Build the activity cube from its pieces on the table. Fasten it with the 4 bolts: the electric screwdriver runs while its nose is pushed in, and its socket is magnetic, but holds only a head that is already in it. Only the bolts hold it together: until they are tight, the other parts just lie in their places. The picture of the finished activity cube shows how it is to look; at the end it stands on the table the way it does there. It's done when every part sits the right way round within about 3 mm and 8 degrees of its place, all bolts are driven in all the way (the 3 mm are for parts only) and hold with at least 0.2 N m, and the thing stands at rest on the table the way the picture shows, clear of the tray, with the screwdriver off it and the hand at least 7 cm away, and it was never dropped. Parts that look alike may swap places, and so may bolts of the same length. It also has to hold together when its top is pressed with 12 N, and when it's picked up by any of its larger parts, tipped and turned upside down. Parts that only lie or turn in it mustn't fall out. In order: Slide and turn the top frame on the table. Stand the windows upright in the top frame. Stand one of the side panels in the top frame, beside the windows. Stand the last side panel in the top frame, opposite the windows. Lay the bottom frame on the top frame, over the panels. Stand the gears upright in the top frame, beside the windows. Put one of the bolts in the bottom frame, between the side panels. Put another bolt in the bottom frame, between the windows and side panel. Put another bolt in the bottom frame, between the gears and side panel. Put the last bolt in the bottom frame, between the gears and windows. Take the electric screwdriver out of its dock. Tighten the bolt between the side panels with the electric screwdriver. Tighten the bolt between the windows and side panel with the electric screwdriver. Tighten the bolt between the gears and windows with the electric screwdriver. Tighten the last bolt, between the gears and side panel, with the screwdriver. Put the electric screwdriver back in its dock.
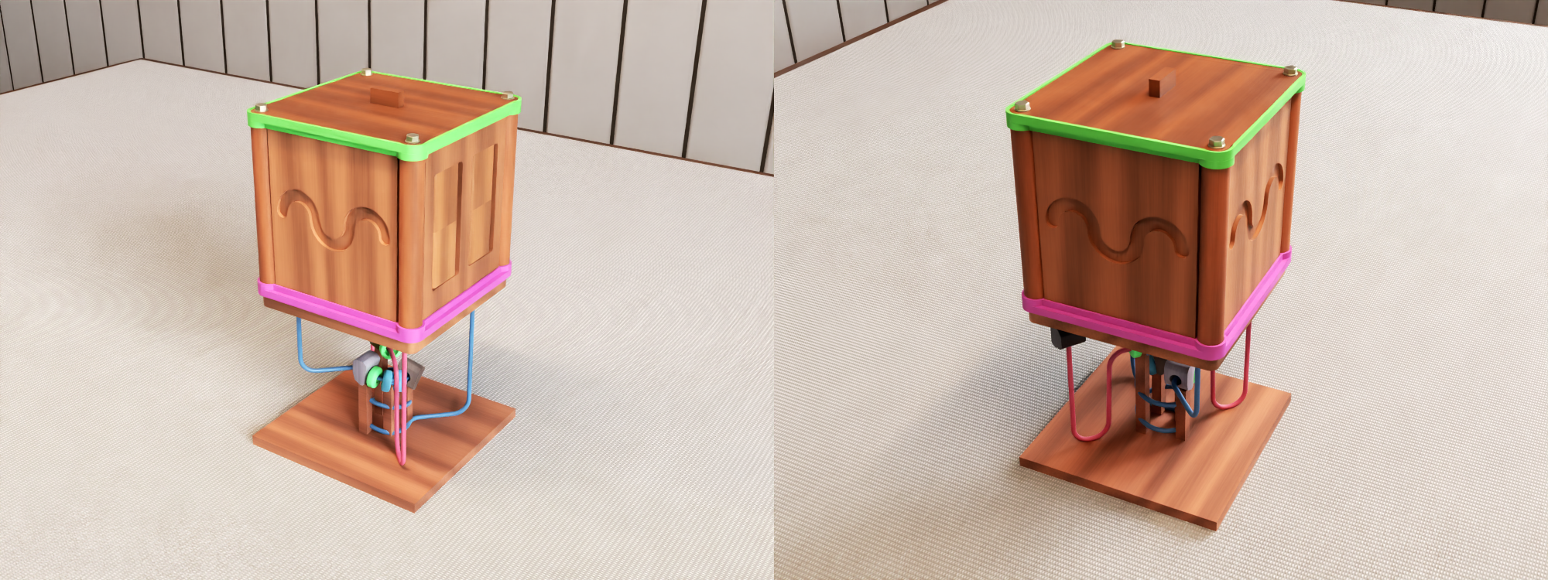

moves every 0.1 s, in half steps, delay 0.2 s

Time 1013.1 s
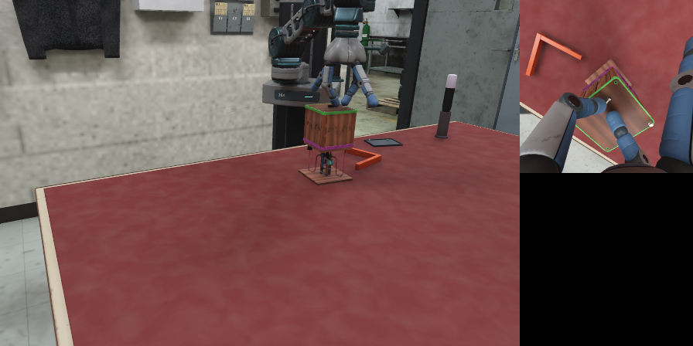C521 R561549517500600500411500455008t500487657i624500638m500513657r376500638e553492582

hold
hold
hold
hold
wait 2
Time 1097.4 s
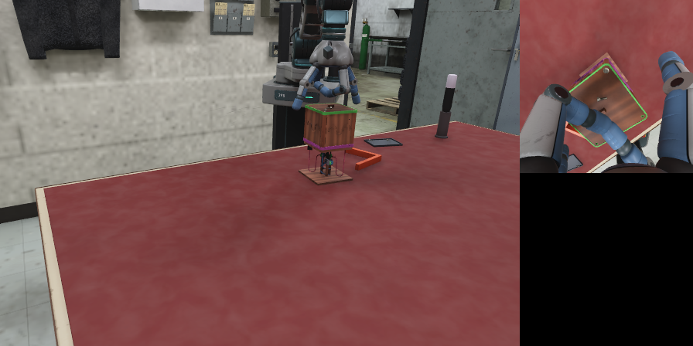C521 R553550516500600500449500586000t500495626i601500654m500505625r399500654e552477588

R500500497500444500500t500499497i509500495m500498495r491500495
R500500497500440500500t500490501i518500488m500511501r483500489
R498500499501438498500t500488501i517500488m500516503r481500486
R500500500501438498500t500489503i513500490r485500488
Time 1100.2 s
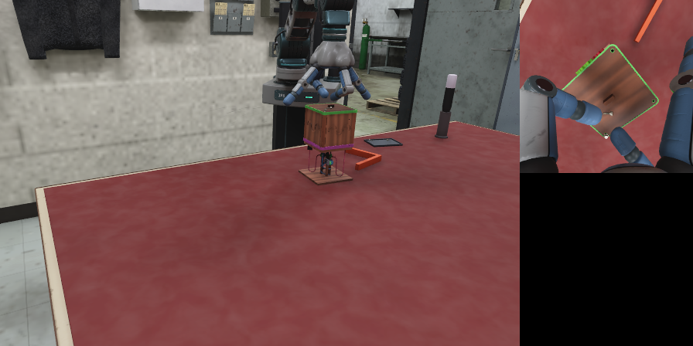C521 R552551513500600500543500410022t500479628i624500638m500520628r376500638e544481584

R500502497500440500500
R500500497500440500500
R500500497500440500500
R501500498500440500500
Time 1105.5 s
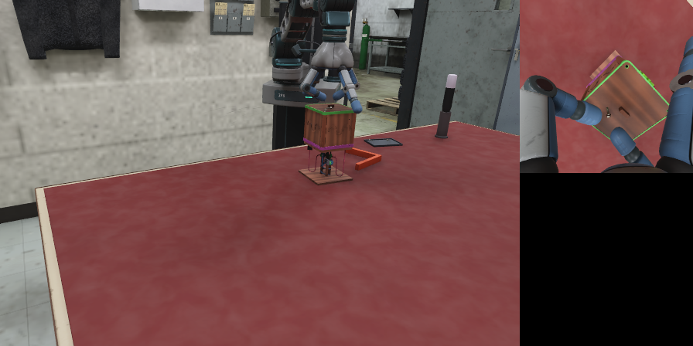C521 R552551511500600500593500537022t500479628i624500638m500520628r376500638e542485583

R500520500
R498516499
R498510499
R496506499
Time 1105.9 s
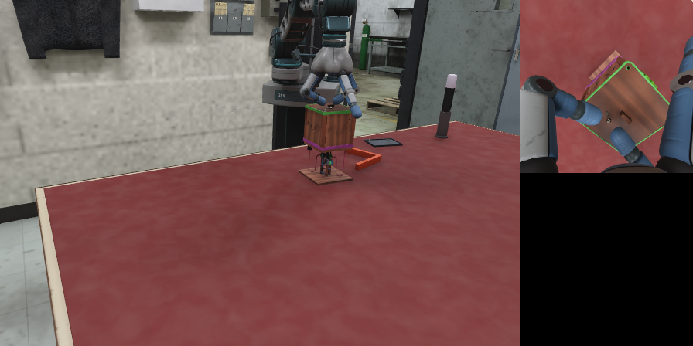C521 R552555511500600500593500537022t500479628i624500638m500520628r376500638e541486582

R496502499
R495502497
hold
R498500496
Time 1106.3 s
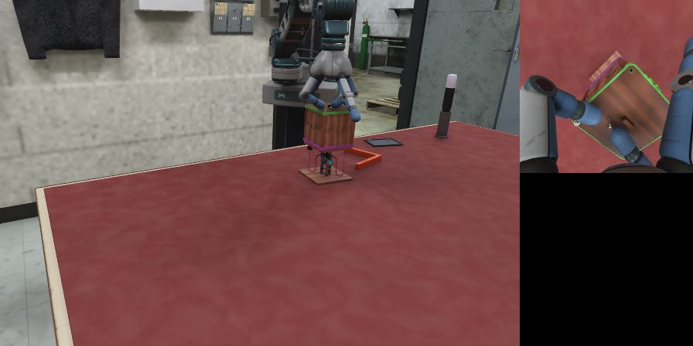C521 R552556511500600500593500537022t500479628i624500638m500520628r376500638e541486582

R499498494
R497500493
R499500494
R499498494
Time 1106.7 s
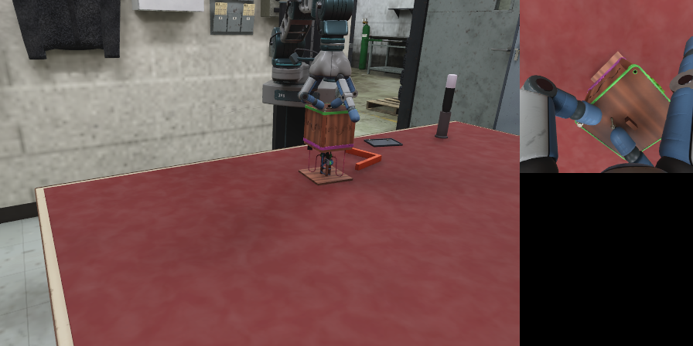C521 R551556510500600500593500537022t500479628i624500638m500520628r376500638e541487581

R498500496
R496500495
R495500494
R496500495
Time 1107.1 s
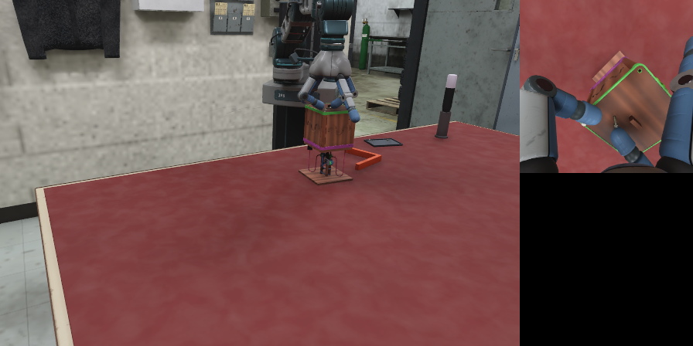C521 R551556509500600500593500537022t500479628i624500638m500520628r376500638e541489580

R496500495
R497500498
R497500498
R495500497
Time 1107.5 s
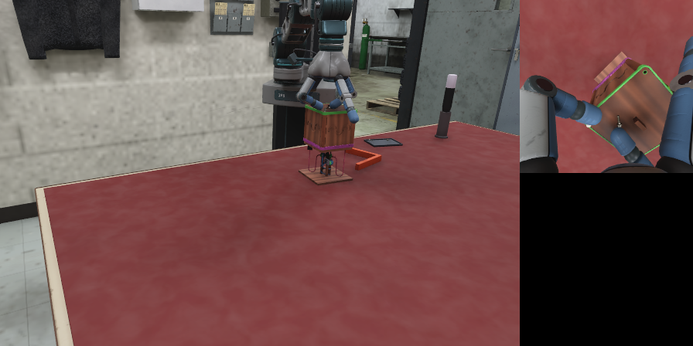C521 R550556507500600500593500537022t500479628i624500638m500520628r376500638e541490579

R495500497
R495500497
hold
hold
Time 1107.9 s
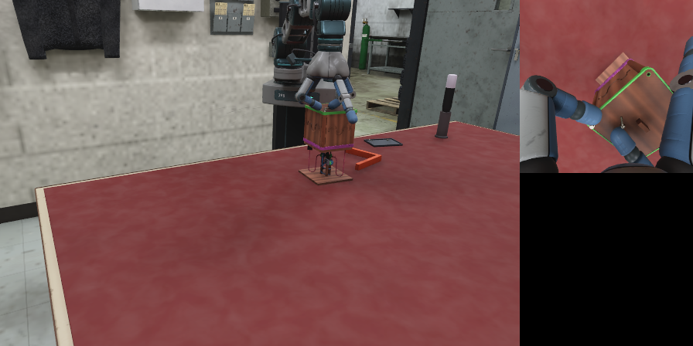C521 R549557507500600500593500537022t500479628i624500638m500520628r376500638e541491579

R502498501
R502496501
R502492501
R502486501
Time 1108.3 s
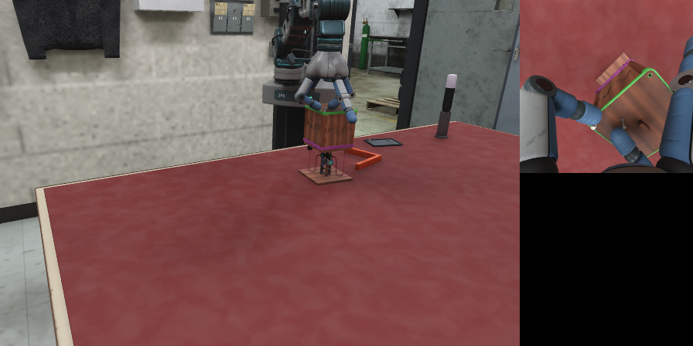C521 R549557506500600500593500537022t500479628i624500638m500520628r376500638e541492579

R504482501
R509480501
R513482502
R516486502
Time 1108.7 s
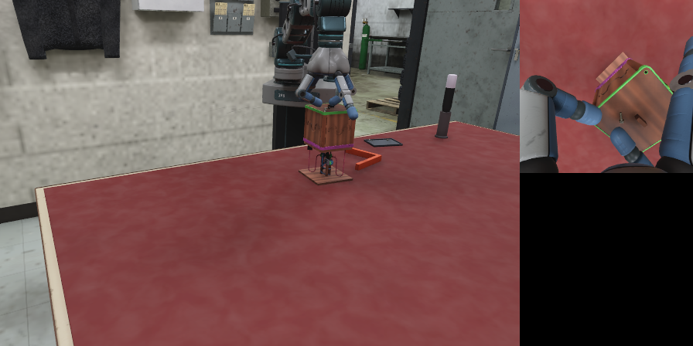C521 R549554507500600499593500537022t500479628i624500638m500520628r376500638e542491579

R513492502
R507496500
hold
hold
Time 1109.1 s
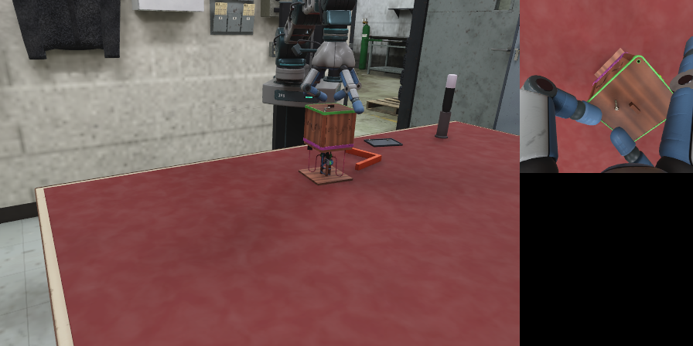C521 R552551507500600499593500537022t500479628i624500638m500520628r376500638e544491579

hold
Re515486503
hold
hold
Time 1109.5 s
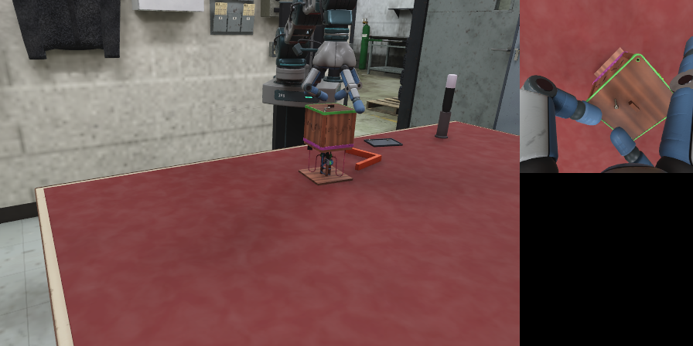C521 R553551507500600500593500537022t500479628i624500638m500520628r376500638e544491579

hold
hold
hold
hold
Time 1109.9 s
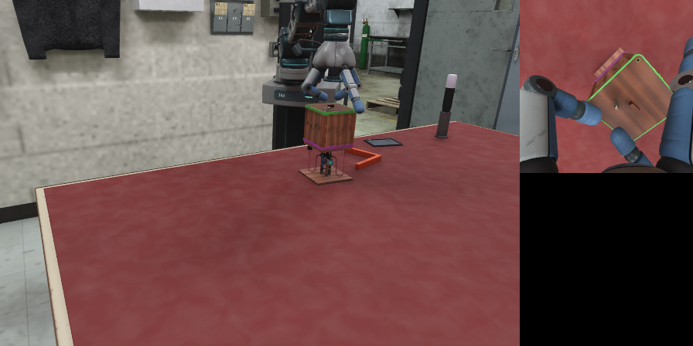C521 R553551507500600500593500537022t500479628i624500638m500520628r376500638e546489579

hold
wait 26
R499500502500504500500
R500500503500512500500
R501500506500524500500t500501499m500499499
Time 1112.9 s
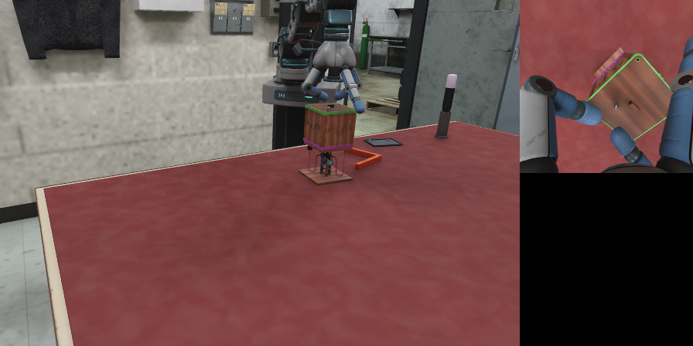C521 R553551507500600500593500537022t500479628i624500638m500520628r376500638e546489579

R499500512500542500500t500504497i498500502m500494496r502500502
R497500515500558500500t500508493i495500504m500488490r505500504
R496498517500566500500t500510491i493500506m500484486r507500506
R497500518500570500500t500508495i493500506m500489491r507500506
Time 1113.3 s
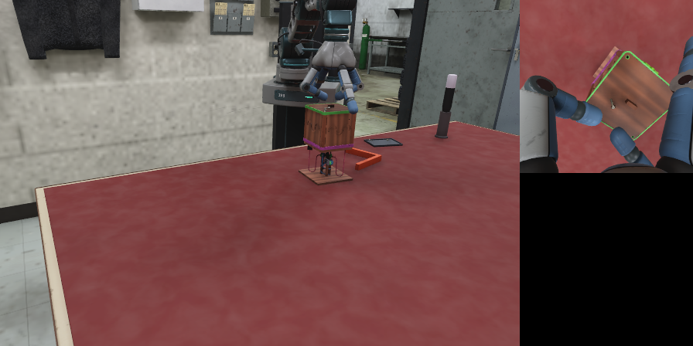C521 R553551508500600500598500519019t500481626i624500638m500519626r376500638e546487580

R498500516500572500500t500496506i504500496m500507509r496500496
R497500518500572500500t500494507m500511512
R497500518500572500500
R497498518500574500500
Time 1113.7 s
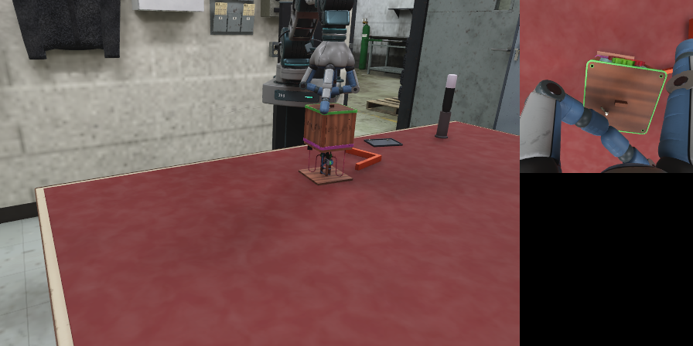C521 R552551512500600499595500468000t500489622i618500643m500507618r382500643e546481584

R499498519500572500500
R497500518500572500500
R497500515501572498500
R499500509501572498500
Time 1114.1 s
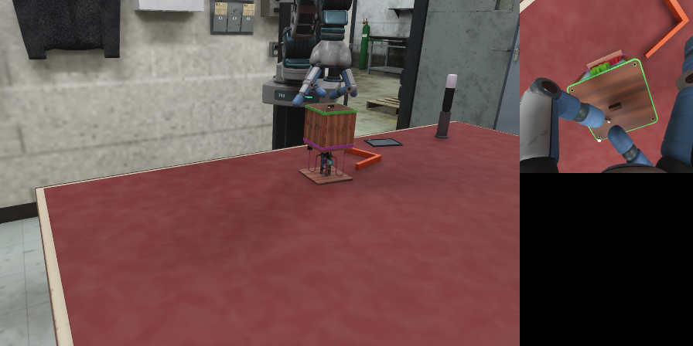C521 R552551516499600499564500423014t500484627i624500638m500516627r376500638e547476588

R499500504500572500500
R500500503500572500500
R499500502500572500500
R499500502500572500500
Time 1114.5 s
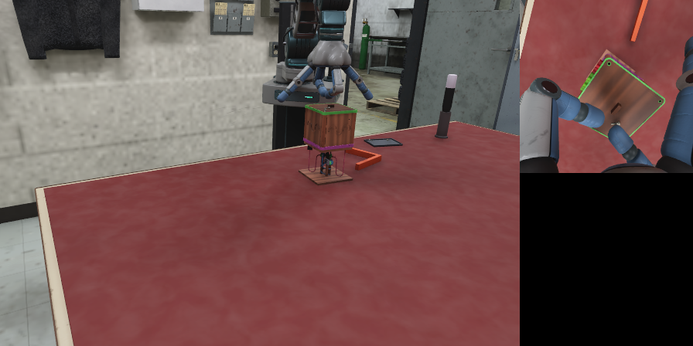C521 R551551518500600499515500401014t500484627i624500638m500516627r376500638e548474589

R500498500500572500500
R500498500501572498500
R499500502501572498500
R499500502500572500500
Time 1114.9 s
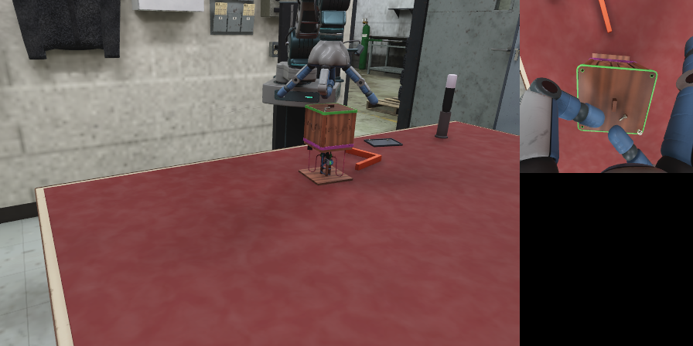C521 R551551518500600500462499408014t500484627i624500638m500516627r376500638e550474590

R500500500500572500500
R500500497500572500500
R497502493500572500500
R497502493500572500500
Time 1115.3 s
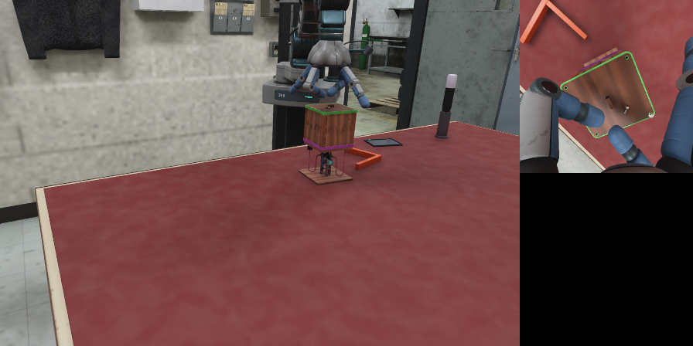C521 R551551518500600500420500441014t500484627i624500638m500516627r376500638e551475589

R500500490500572500500
R498500489500574500500
R496502488500572500500
R496502488499572502500
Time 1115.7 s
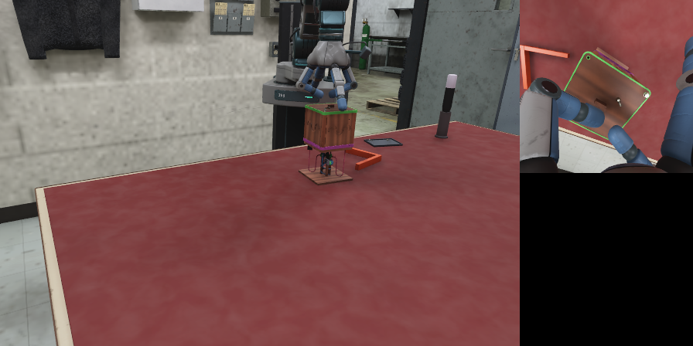C521 R551551517500600500401500484014t500484627i624500638m500516627r376500638e551477588

R498502489499572502500
R499502487500572500500
R498502486500572500500
R498502486500570500500
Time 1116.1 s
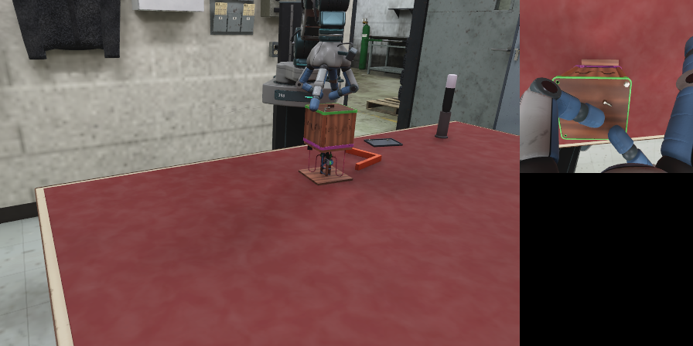C521 R551551514500600500410500544014t500484627i624500638m500516627r376500638e552480586

R499502487500566500500
R498502489500556500500
R497500493498540499500
R500500497498524499500
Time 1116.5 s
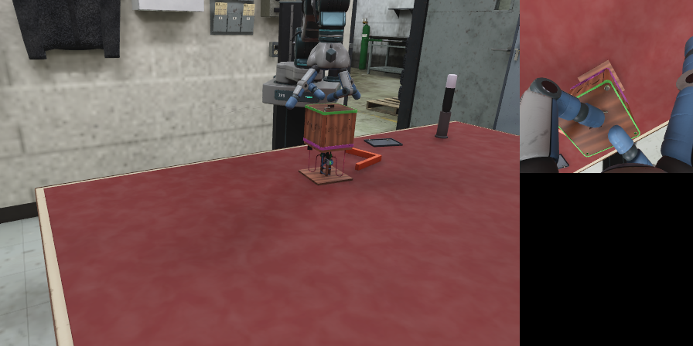C521 R550552511500600500444500583014t500484627i624500638m500516627r376500638e552484583

hold
hold
hold
hold
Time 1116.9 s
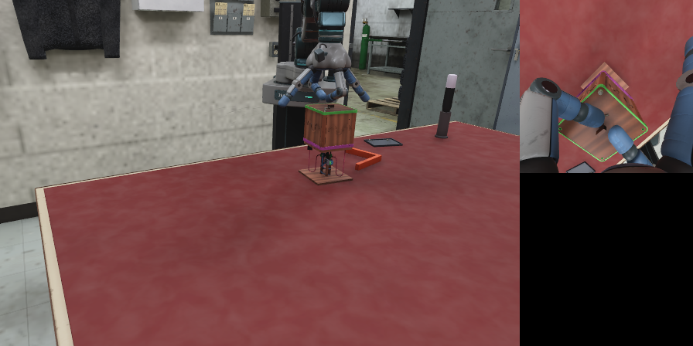C521 R550552510501600500463501593014t500484627i624500638m500516627r376500638e552485583

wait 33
R500504500
R500508500
R499514502500500503500
R500518503
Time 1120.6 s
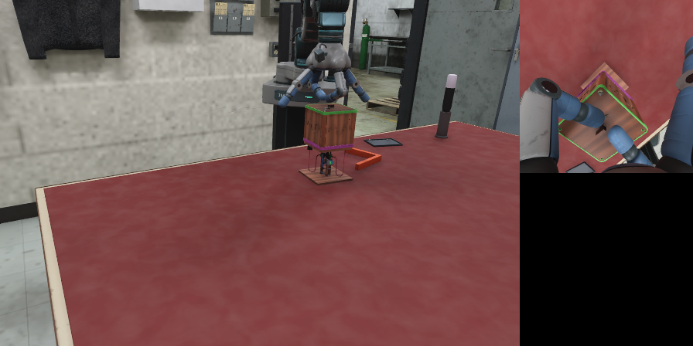C521 R550552510501600499462501593014t500484627i624500638m500516627r376500638e552485583

R502518501
R500514500
R499508502
R502504501
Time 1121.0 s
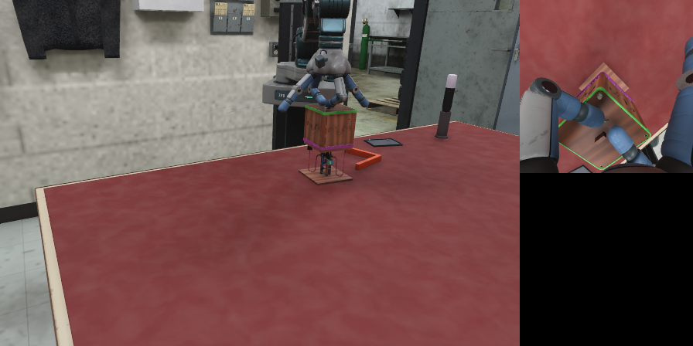C521 R550556510499600500462500593014t500484627i624500638m500516627r376500638e553486583

hold
hold
R500500500
hold
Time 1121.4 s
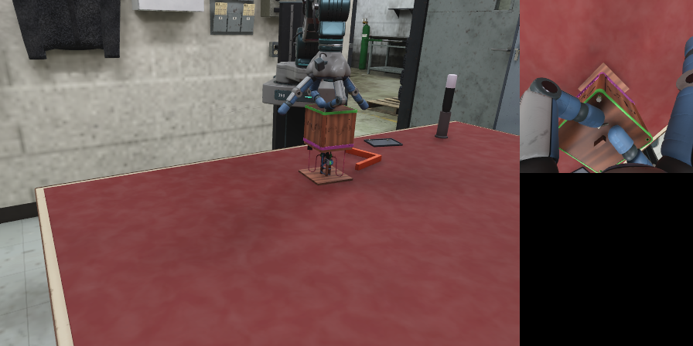C521 R550557511499600500462500593014t500484627i624500638m500516627r376500638e553486583

Re491496499
hold
hold
hold
hold
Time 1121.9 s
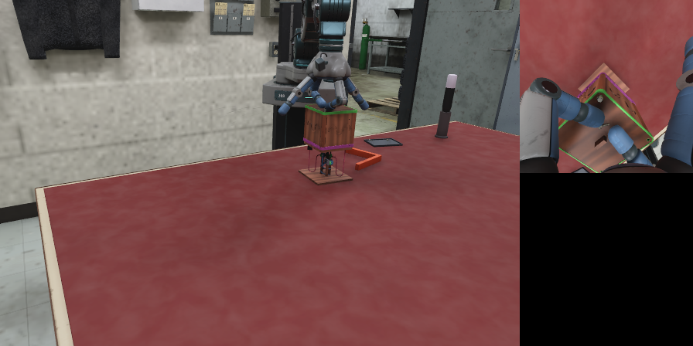C521 R550557510499600500462500593014t500484627i624500638m500516627r376500638e552485583

R498500499
R500500497
R502500497
R502500497
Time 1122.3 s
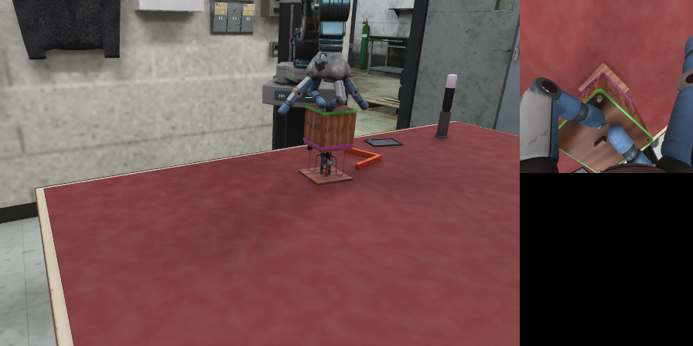C521 R550557510499600500462500593014t500484627i624500638m500516627r376500638e552485582

R501500496
R501500496
R502500494
hold
